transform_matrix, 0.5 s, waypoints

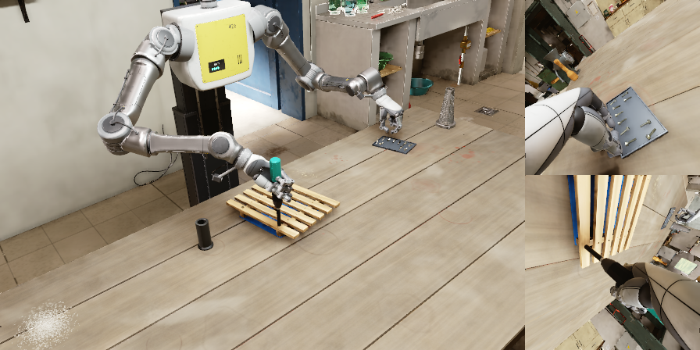R 748 -245 170, 94 -8 -32, -8 88 -46, 0, tips 25 80 121, 25 84 104, 6 48 80, -12 46 77. L 502 513 38, 0 0 -100, -97 -25 0, 0, tips 18 -40 122, 19 -62 124, 7 -47 80, -11 -44 71. Base. Camera 1603 -912 876, -71 50 -50, 61 79 -7
right matrix: -0.318 -0.083 0.944 0.748 -0.465 0.882 -0.079 -0.245 -0.826 -0.465 -0.319 0.170; gripper: 0.000; thumb: 0.025 0.080 0.121; index: 0.025 0.084 0.104; middle: 0.006 0.048 0.080; ring: -0.012 0.046 0.077
left matrix: 0.253 -0.967 0.004 0.502 -0.967 -0.253 -0.002 0.513 0.003 -0.003 -1.000 0.038; gripper: 0.000; thumb: 0.018 -0.040 0.122; index: 0.019 -0.062 0.124; middle: 0.007 -0.047 0.080; ring: -0.011 -0.044 0.071
base: 0.000 0.000 0.000

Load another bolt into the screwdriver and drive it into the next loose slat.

right matrix: -0.312 -0.077 0.947 0.748 -0.467 0.880 -0.083 -0.245 -0.827 -0.468 -0.310 0.165; thumb: 0.028 0.096 0.109; index: 0.025 0.078 0.103; middle: 0.005 0.049 0.075; ring: -0.012 0.047 0.073
left matrix: 0.262 -0.965 0.004 0.507 -0.965 -0.262 0.006 0.504 -0.005 -0.005 -1.000 0.012; thumb: 0.018 -0.039 0.122; middle: 0.007 -0.047 0.079
